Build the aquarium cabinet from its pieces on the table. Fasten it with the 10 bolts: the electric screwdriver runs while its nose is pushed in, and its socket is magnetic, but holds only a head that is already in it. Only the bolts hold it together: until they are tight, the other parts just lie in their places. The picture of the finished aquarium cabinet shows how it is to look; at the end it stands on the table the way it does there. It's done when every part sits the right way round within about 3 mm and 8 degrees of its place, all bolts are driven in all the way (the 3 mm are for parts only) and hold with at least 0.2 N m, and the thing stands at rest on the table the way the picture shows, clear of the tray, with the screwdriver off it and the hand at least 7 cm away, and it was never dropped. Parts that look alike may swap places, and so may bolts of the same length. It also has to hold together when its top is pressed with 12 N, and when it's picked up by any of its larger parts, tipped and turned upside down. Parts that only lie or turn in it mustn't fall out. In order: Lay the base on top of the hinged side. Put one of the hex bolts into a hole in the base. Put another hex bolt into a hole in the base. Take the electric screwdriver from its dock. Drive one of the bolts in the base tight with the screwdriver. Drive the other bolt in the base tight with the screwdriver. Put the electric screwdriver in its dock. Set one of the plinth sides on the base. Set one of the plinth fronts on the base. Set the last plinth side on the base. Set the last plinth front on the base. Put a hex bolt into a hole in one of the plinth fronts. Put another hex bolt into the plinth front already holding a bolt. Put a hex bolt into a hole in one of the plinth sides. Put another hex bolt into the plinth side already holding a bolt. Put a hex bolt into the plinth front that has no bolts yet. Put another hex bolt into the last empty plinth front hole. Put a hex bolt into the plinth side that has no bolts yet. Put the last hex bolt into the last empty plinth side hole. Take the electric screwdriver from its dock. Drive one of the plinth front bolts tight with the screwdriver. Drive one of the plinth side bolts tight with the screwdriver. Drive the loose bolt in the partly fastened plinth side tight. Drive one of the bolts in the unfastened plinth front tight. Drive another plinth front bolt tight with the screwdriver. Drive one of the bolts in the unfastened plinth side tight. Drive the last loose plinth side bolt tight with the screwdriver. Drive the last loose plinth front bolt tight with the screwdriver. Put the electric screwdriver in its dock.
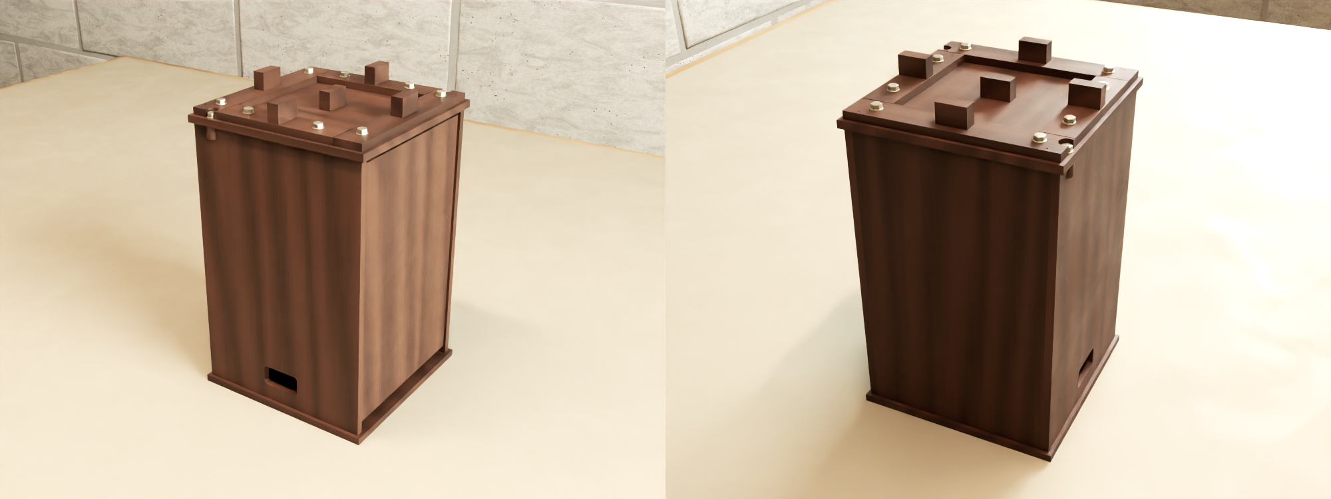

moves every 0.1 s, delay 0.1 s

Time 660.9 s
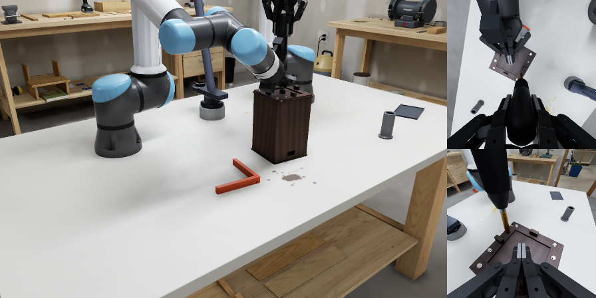C524 R541579539541553574587500451000 L542543555500600499416500555033

hold
hold
hold
hold
hold
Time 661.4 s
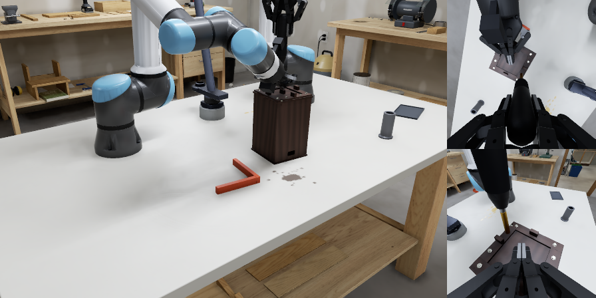C524 R541579539541553574587500451000 L542543555500600499416500555033

hold
hold
hold
hold
hold
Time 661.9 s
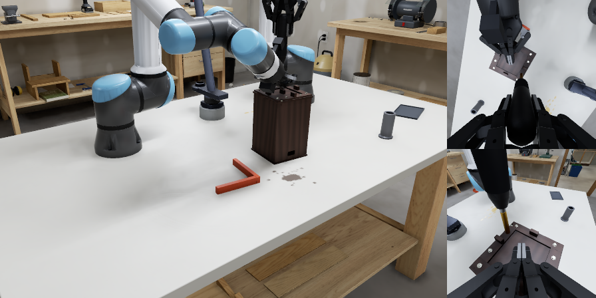C524 R541579539541553574587500451000 L542543555500600499416500555033

hold
hold
hold
hold
hold
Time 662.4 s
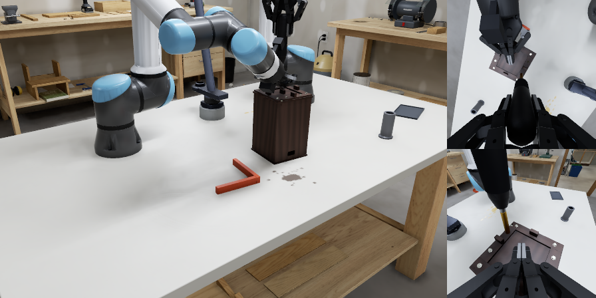C524 R541579539542553574587500451000 L542543555500600499416500555033

hold
hold
hold
hold
hold
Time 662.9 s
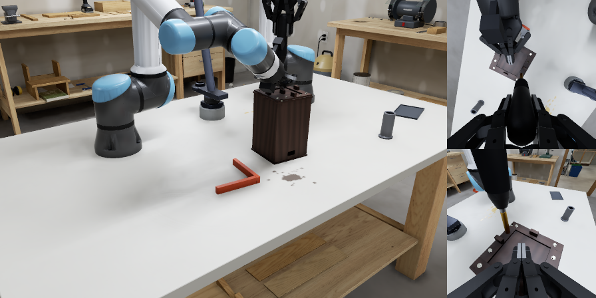C524 R541579539542553574587500451000 L542543555500600499416500555033

hold
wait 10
L500503500
L500500500
L500497500
L500495500
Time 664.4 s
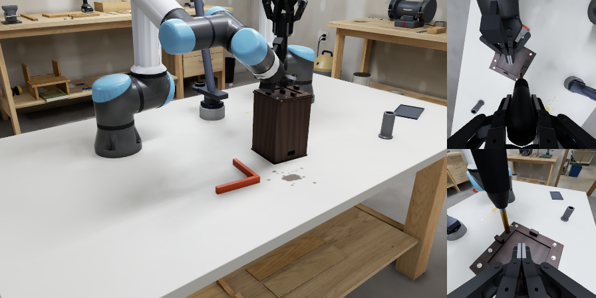C524 R541579539542553574587500451000 L542543555500600499416500555033

L500493500
L500491500
L496491498
L490491495
L485492491
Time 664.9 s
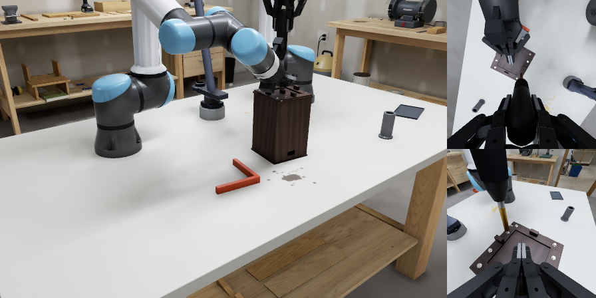C524 R541579539542553574587500451000 L541540555500600499416500555033

L480496489
L479501488
L484503490
L490504494
L496503497
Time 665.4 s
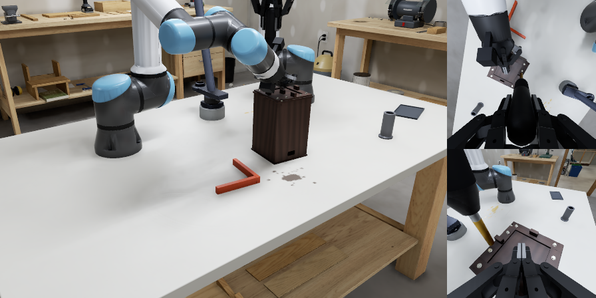C524 R541579539541553574587500451000 L532539550500600500416500555033

L499502499
L500501500
L499501500
L499501500
L499501500
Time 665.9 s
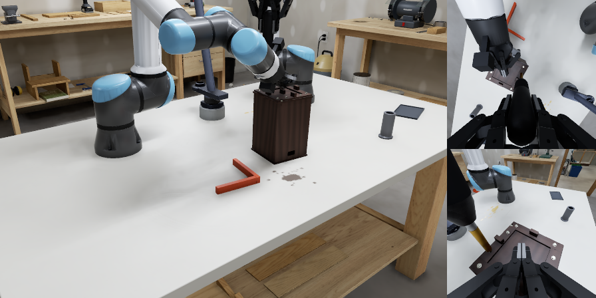C524 R541579539542553574587500451000 L530540549500600500416500555033

L500501500
L500503500
L500504499
L500504500
L500505500
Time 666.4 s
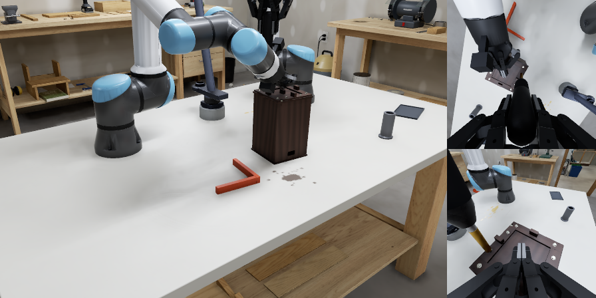C524 R541579539542553574587500451000 L530541549500600500416500555033

hold
L500505499
hold
hold
hold
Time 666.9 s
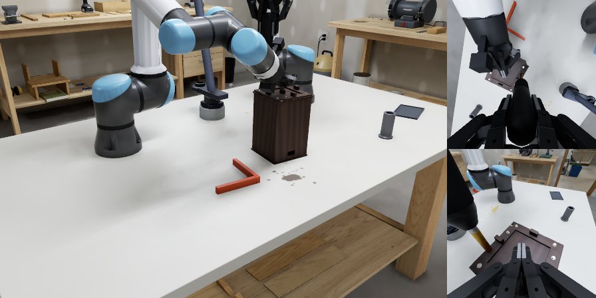C524 R541579539542553574587500451000 L530542549500600500416500555033

hold
hold
hold
L500503500
L500504500
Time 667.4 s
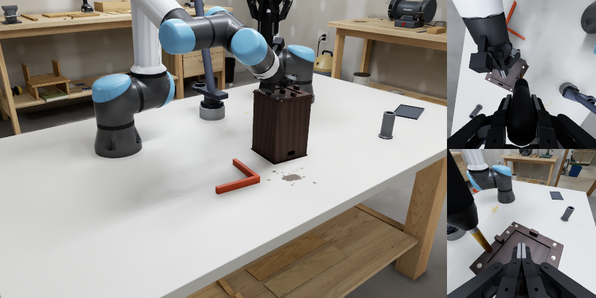C524 R541579539542553574587500451000 L530542549500600500416500555033

hold
hold
L500503500
hold
hold
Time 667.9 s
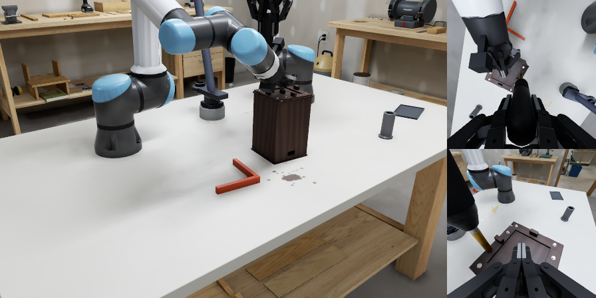C524 R541579539542553574587500451000 L530542549500600500416500555033

L500504500
hold
hold
L500504500
hold
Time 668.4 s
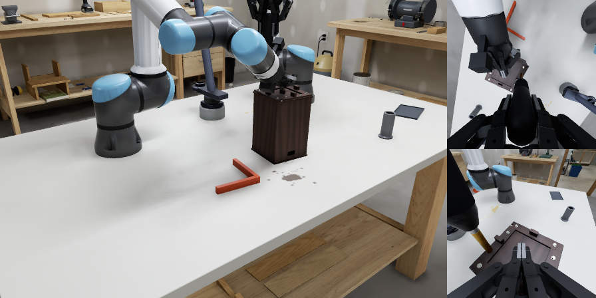C524 R541579539542553574587500451000 L530542549500600500416500555033

hold
hold
hold
hold
hold
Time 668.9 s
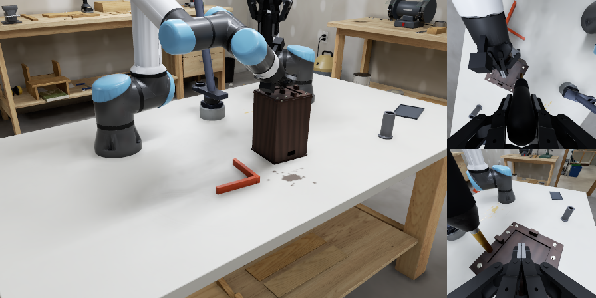C524 R541579539542553574587500451000 L530542549500600500416500555033

hold
hold
hold
hold
hold
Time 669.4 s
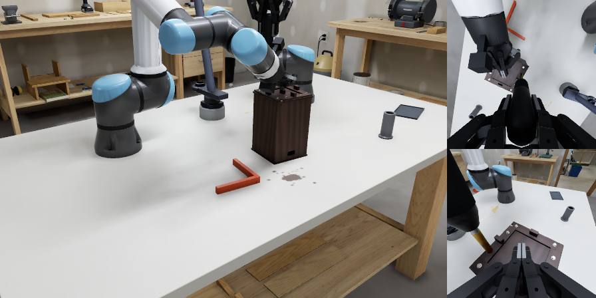C524 R541579539542553574587500451000 L530542549500600500416500555033

hold
hold
L500504500
hold
hold
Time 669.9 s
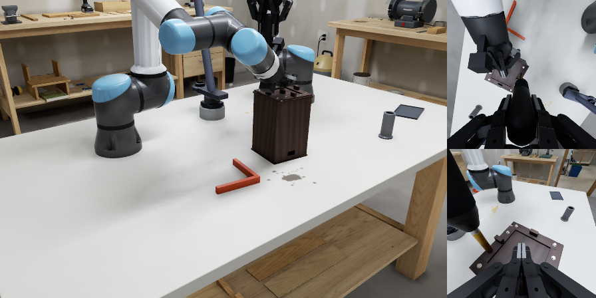C524 R541579539542553574587500451000 L530543549500600500416500555033

hold
hold
L500503501
hold
hold
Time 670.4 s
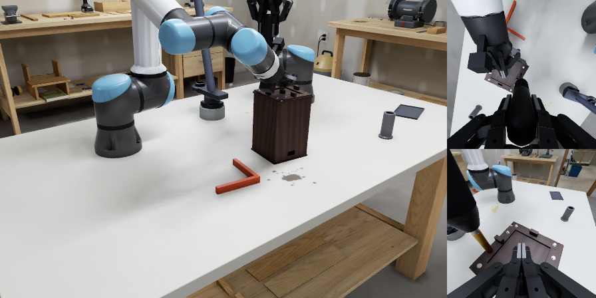C524 R541579539542553574587500451000 L530543549500600500416500555033

hold
hold
L500504500
hold
hold
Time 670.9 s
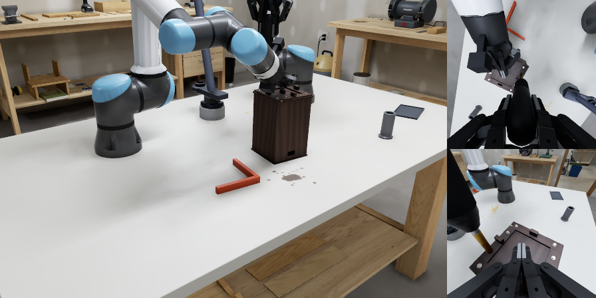C524 R541579539542553574587500451000 L530543549500600499416500555033

hold
hold
L500504500
hold
hold
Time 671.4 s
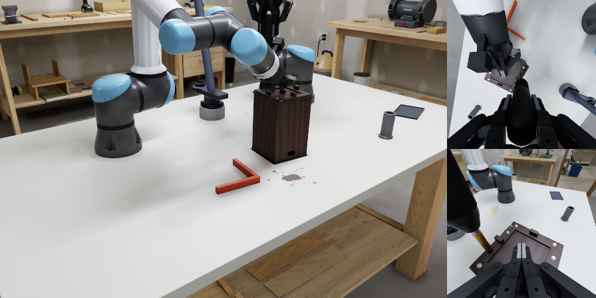C524 R541579539542553574587500451000 L530543549500600500416500554033

hold
hold
hold
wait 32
L500503500
L500500500
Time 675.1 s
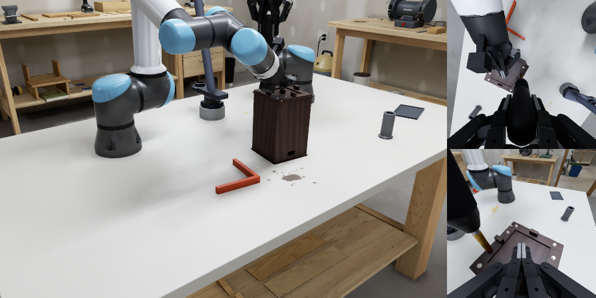C524 R541579539542553574587500451000 L530543549500600500416500555033

L500497500
L500495500
L499492499
L499490499
L498492498
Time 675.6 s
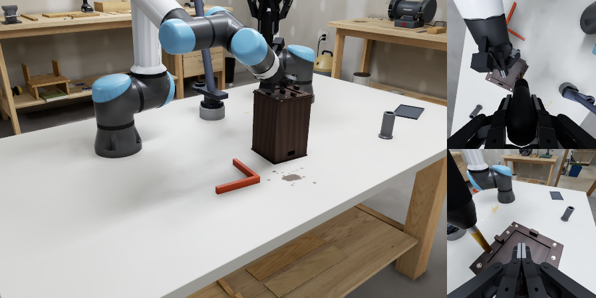C524 R541579539542553574587500451000 L530540549500600499416500555033

L494493495
L491494492
L490497491
L491501492
L495503495
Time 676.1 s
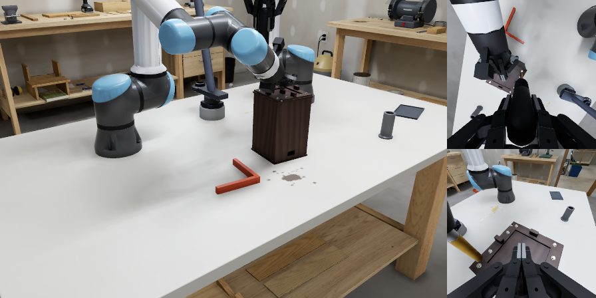C524 R541579539541553574587500451000 L526538546500600500416500555033

L498503498
L499502500
L500501500
L500501500
L500501500
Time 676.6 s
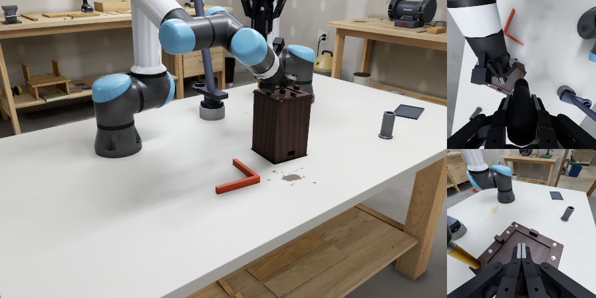C524 R541579539542553574587500451000 L525540545500600500416500555033

L500502500
L501502501
L501503501
L500503500
L500504500
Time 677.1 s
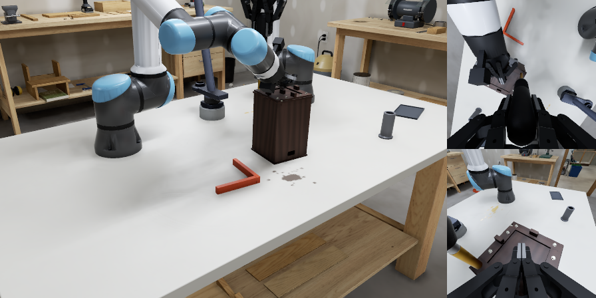C524 R541579539542553574587500451000 L525541545500600499416500555033

L500505500
hold
hold
hold
hold
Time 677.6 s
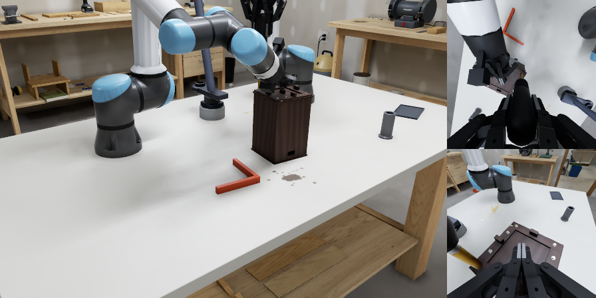C524 R541579539542553574587500451000 L525542545500600499416500555033

hold
hold
hold
hold
L500504499
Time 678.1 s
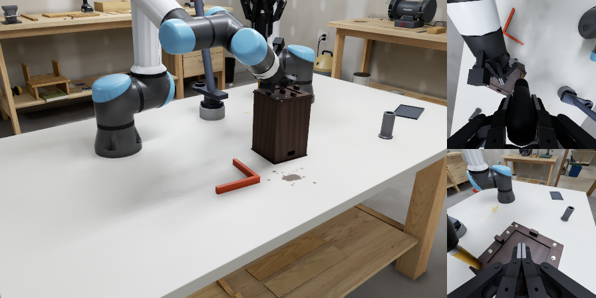C524 R541579539542553574587500451000 L525542545500600499416500555033

hold
hold
hold
hold
hold
